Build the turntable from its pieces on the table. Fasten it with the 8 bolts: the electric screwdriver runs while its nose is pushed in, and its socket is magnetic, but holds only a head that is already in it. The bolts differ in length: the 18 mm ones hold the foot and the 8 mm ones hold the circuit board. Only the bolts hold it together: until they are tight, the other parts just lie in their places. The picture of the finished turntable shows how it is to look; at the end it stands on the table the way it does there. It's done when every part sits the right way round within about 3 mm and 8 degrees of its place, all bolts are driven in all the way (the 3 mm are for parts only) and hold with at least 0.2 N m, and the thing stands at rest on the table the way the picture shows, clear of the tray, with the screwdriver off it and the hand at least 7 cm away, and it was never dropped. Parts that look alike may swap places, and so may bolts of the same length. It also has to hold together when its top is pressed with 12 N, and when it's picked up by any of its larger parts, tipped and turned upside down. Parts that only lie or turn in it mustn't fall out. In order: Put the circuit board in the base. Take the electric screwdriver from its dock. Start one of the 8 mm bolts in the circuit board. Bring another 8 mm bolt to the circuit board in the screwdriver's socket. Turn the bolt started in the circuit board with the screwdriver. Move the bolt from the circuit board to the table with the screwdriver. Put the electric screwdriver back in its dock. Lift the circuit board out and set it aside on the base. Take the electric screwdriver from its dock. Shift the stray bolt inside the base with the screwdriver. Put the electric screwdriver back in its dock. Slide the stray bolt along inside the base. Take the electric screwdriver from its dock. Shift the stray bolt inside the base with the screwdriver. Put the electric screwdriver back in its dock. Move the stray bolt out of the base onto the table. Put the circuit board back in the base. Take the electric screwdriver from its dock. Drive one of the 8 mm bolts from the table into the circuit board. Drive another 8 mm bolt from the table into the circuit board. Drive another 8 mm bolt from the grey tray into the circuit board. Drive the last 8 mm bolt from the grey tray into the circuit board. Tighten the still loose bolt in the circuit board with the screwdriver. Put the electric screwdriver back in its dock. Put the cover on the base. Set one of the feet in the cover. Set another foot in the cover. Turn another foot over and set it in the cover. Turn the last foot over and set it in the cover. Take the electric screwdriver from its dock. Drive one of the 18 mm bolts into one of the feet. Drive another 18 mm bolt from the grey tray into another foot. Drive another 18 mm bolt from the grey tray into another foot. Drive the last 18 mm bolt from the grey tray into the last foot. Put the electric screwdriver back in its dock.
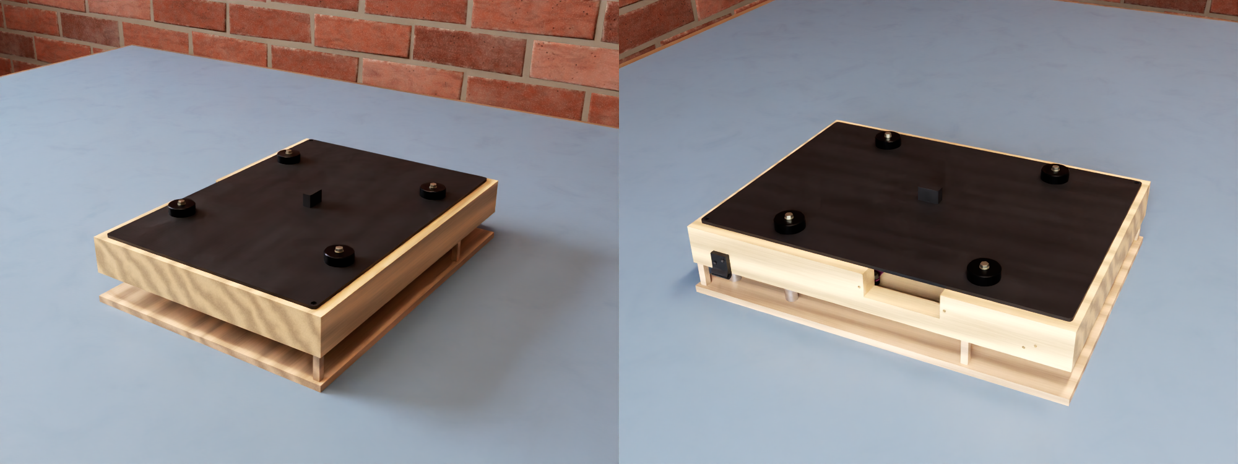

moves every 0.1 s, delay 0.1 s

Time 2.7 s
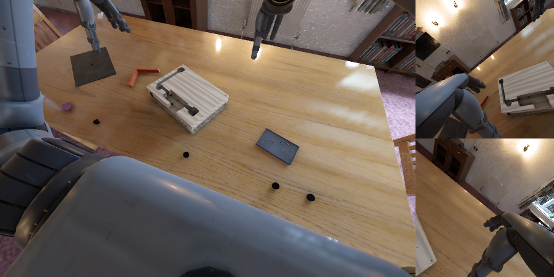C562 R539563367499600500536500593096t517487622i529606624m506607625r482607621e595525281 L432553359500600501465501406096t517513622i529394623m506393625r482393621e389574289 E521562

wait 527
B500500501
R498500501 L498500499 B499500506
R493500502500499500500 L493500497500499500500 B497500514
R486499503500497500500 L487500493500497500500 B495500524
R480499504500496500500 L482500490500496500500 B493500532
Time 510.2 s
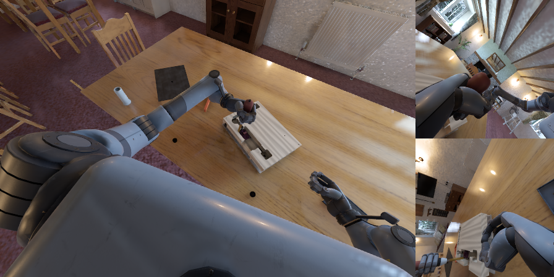C562 R594631280426498567554557562000t518539607i524550609m506543572r487541564e589574159 L538606322508496400400503492000t538441605i524463571m506465570r488468565e444601309 E521562

Li500493485m501490488r500489487
Li500493485m501490488r500489486
Li500493485m501490488r500489486
Li500493485m501490488r500489486
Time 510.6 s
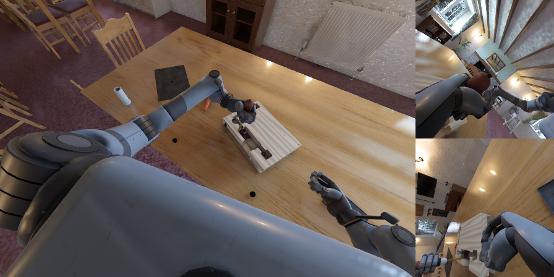C562 R594631280426498567554557562000t518539607i524550609m506543572r487541564e589574159 L538606322508496400400503492000t538441605i524463571m506465570r488468565e444601309 E521562

Li500493485m501490488r500489487
Li500493485m501490488r500489487
Li500493485m501490488r500489486
Li500493485m501490488r500489486
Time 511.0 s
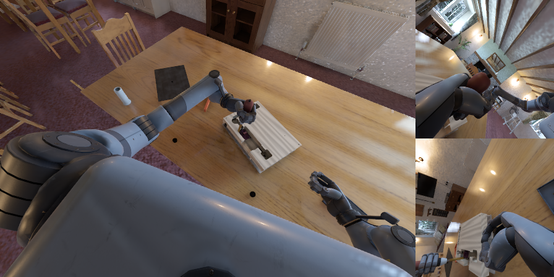C562 R594631280426498567554557562000t518539607i524550609m506543572r487541564e589574159 L538606322508496400400503492000t538441605i524463571m506465570r488468565e444601309 E521562

Li500493485m501490488r500489486
Li500493485m501490488r500489487
Li500493485m501490488r500489487
Li500493485m501490488r500489487
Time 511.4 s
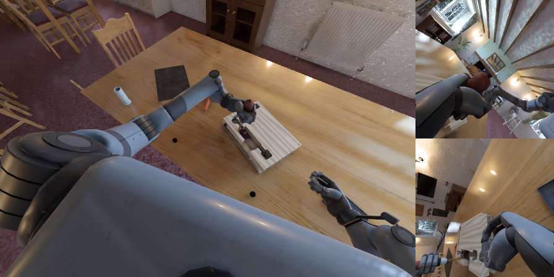C562 R594631280426498567554557562000t518539607i524550609m506543572r487541564e589574159 L538606322508496400400503492000t538441605i524463571m506465570r488468565e444601309 E521562

Li500493485m501490488r500489486
Li500493485m501490488r500489486
Li500493485m501490488r500489486
Li500493485m501490488r500489487
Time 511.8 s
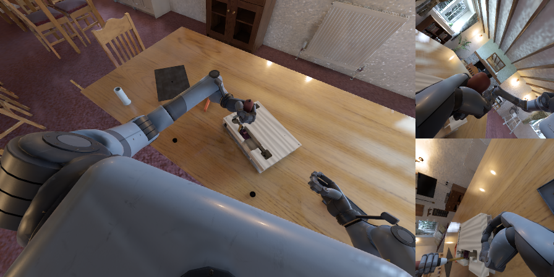C562 R594631280426498567554557562000t518539607i524550609m506543572r487541564e589574159 L538606322508496400400503492000t538441605i524463571m506465570r488468565e444601309 E521562

Li500493485m501490488r500489487
Li500493485m501490488r500489486
Li500493485m501490488r500489486
Li500493485m501490488r500489486
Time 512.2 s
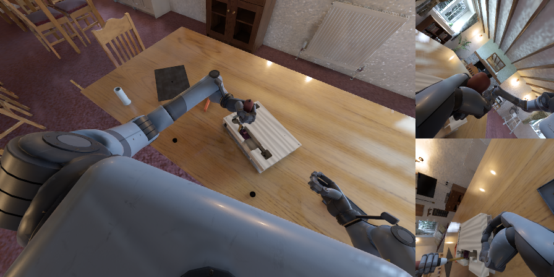C562 R594631280426498567554557562000t518539607i524550609m506543572r487541564e589574159 L538606322508496400400503492000t538441605i524463571m506465570r488468565e444601309 E521562

Li500493485m501490488r500489487
Li500493485m501490488r500489487
Li500493485m501490488r500489486
Li500493485m501490488r500489486
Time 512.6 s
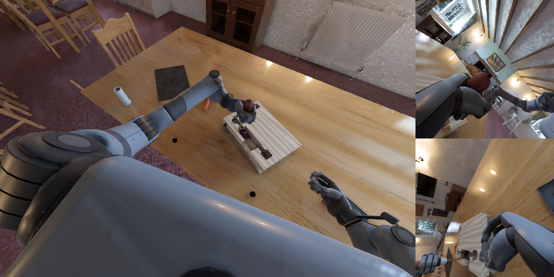C562 R594631280426498567554557562000t518539607i524550609m506543572r487541564e589574159 L538606322508496400400503492000t538441605i524463571m506465570r488468565e444601309 E521562

Li500493485m501490488r500489486
Li500493485m501490488r500489487
Li500493485m501490488r500489487
Li500493485m501490488r500489486
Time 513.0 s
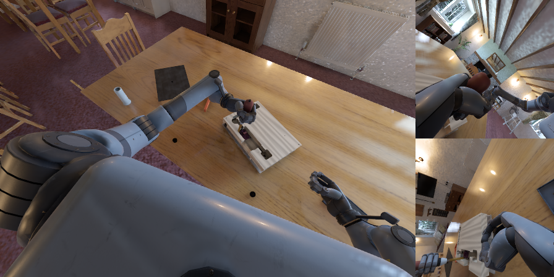C562 R594631280426498567554557562000t518539607i524550609m506543572r487541564e589574159 L538606322508496400400503492000t538441605i524463571m506465570r488468565e444601309 E521562

Li500493485m501490488r500489486
Li500493485m501490488r500489486
Li500493485m501490488r500489487
Li500493485m501489488r500489487
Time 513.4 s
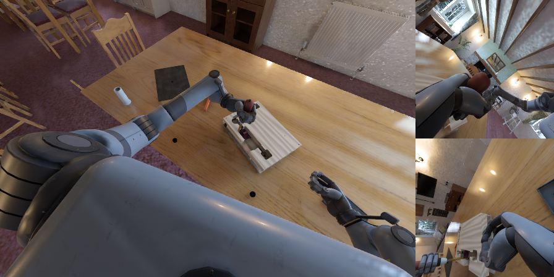C562 R594631280426498567554557562000t518539607i524550609m506543572r487541564e589574159 L538606322508496400400503492000t538441605i524463571m506465570r488468565e444601309 E521562

Li500493485m501490488r500489486
Li500493485m501490488r500489486
Li500493485m501490488r500489486
Li500493485m501490488r500489487
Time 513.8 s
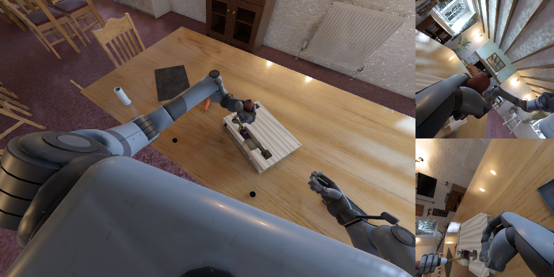C562 R594631280426498567554557562000t518539607i524550609m506543572r487541564e589574159 L538606322508496400400503492000t538441605i524463571m506464570r488468565e444601309 E521562

Li500493485m501490488r500489487
Li500493485m501490488r500489486
L500498500i500493485m501490488r500489486
Li500493485m501490488r500489486
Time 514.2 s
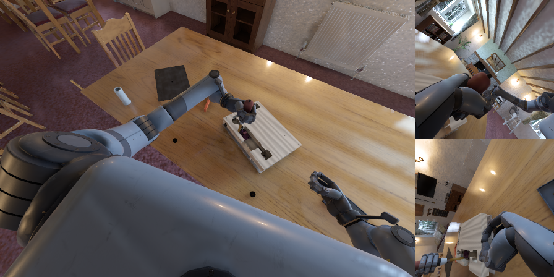C562 R594631280426498567554557562000t518539607i524550609m506543572r487541564e589574159 L538606322508496400400503492000t538441605i524463571m506464570r488468565e444601309 E521562

L500498500i500493485m501490488r500489487
L499497500i500493485m501490488r500489487
L499495500i500493485m501490488r500489486
L499494500i500493485m501490488r500489486
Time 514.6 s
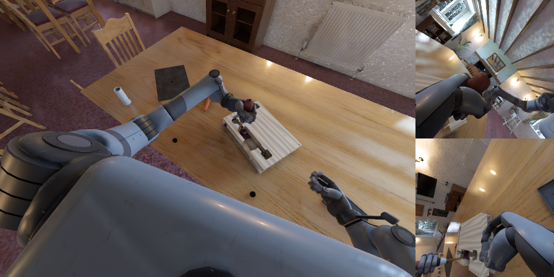C562 R594631280426498567554557562000t518539607i524550609m506543572r487541564e589574159 L538605322508496400400503492000t538441605i524463571m506464570r488468565e444601309 E521562

L500494499i500493485m501490488r500489486
L500496499i500493485m501490488r500489486
L500498500i500493485m501490488r500489487
Li500493485m501490488r500489487
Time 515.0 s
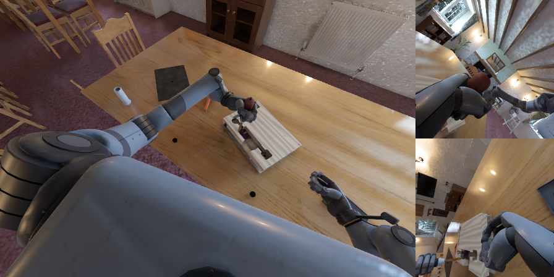C562 R594631280426498567554557562000t518539607i524550609m506543572r487541564e589575159 L538604322508497400400503492000t538441605i524463571m506464570r488468565e444600309 E521562

Li500493485m501490488r500489487
Li500493485m501490488r500489487
Li500493485m501490488r500489487
Li500493485m501490488r500489487
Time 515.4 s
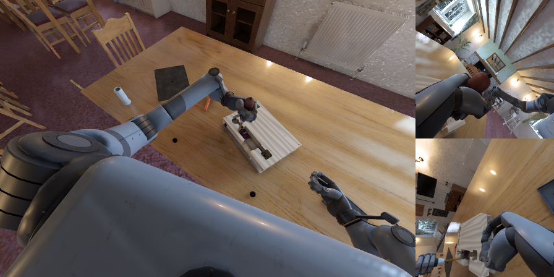C562 R594631280426498567554557562000t518539607i524550609m506543572r487541564e589574159 L538604322508497400400503492000t538441605i524463571m506464570r488468565e444600309 E521562

Li500493485m501490488r500489487
Li500493485m501490488r500489487
Li500493485m501490488r500489487
Li500493485m501490488r500489487
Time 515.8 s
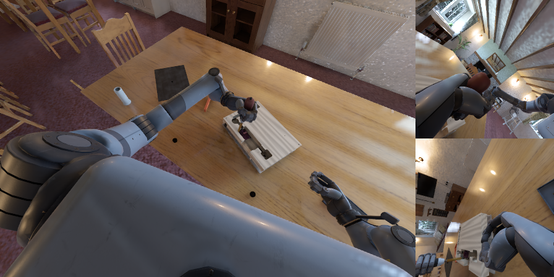C562 R594631280426498567554557562000t518539607i524550609m506543572r487541564e589574159 L538604322508497400400503492000t538441605i524463571m506464570r488468565e444600309 E521562

Li500493485m501490488r500489487
Li500493485m501490488r500489487
Li500493485m501490488r500489487
Li500493485m501490488r500489487
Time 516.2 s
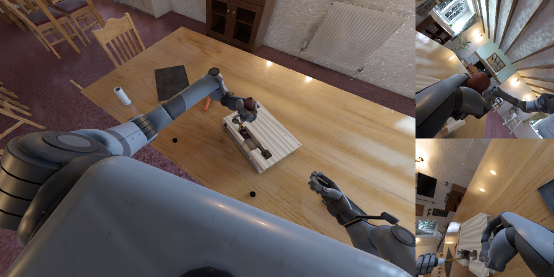C562 R594631280426498567554557562000t518539607i524550609m506543572r487541564e589574159 L538604322508497400400503492000t538441605i524463571m506464570r488468565e444600309 E521562

Li500493485m501490488r500489487
Li500493485m501490488r500489487
Li500493485m501490488r500489487
Li500493485m501490488r500489487
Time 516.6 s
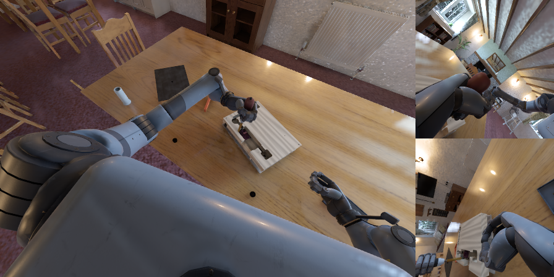C562 R594631280426498567554557562000t518539607i524550609m506543572r487541564e589574159 L538604322508497400400503492000t538441605i524463571m506464570r488468565e444600309 E521562

Li500493485m501490488r500489487
Li500493485m501490488r500489487
Li500493485m501490488r500489487
Li500493485m501490488r500489487
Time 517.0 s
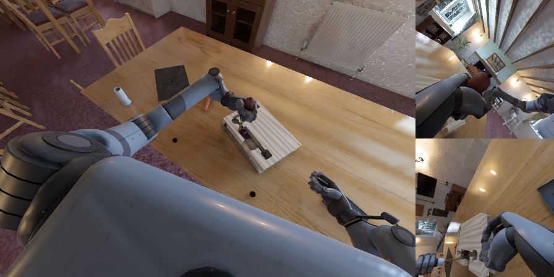C562 R594631280426498567554557562000t518539607i524550609m506543572r487541564e589574159 L538604322508497400400503492000t538441605i524463571m506464570r488468565e444600309 E521562

Li500493485m501490488r500489487
Li500493485m501490488r500489487
Li500493485m501490488r500489487
Li500493485m501490488r500489487
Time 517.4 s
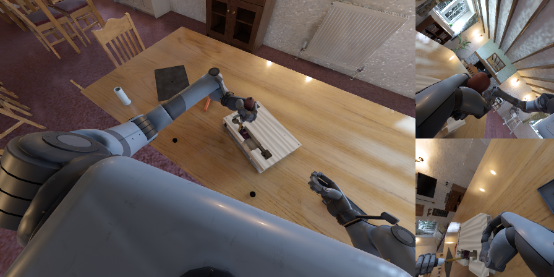C562 R594631280426498567554557562000t518539607i524550609m506543572r487541564e589574159 L538604322508497400400503492000t538441605i524463571m506464570r488468565e444600309 E521562

Li500493485m501490488r500489487
Li500493485m501490488r500489487
Li500493485m501490488r500489487
Li500493485m501490488r500489487
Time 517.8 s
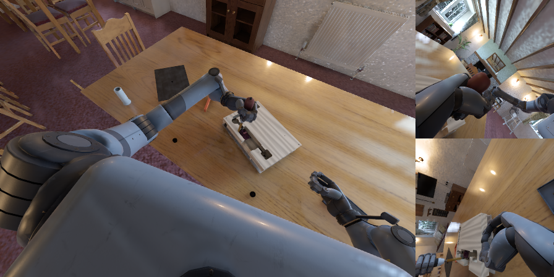C562 R594631280426498567554557562000t518539607i524550609m506543572r487541564e589574159 L538604322508497400400503492000t538441605i524463571m506464570r488468565e444600309 E521562

Li500493485m501490488r500489487
Li500493485m501490488r500489487
Li500493485m501490488r500489487
Li500493485m501490488r500489487
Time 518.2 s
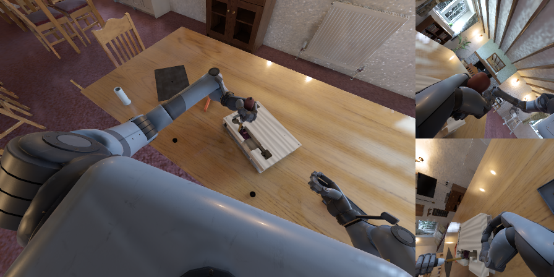C562 R594631280426498567554557562000t518539607i524550609m506543572r487541564e589574159 L538604322508497400400503492000t538441605i524463571m506464570r488468565e444600309 E521562

Li500493485m501490488r500489487
Li500493485m501490488r500489487
Li500493485m501490488r500489487
Li500493485m501490488r500489487
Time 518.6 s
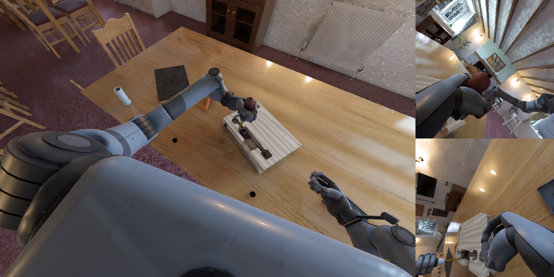C562 R594631280426498567554557562000t518539607i524550609m506543572r487541564e589574159 L538604322508497400400503492000t538441605i524463571m506464570r488468565e444600309 E521562

Li500493485m501490488r500489487
Li500493485m501490488r500489487
Li500493485m501490488r500489487
Li500493485m501490488r500489487
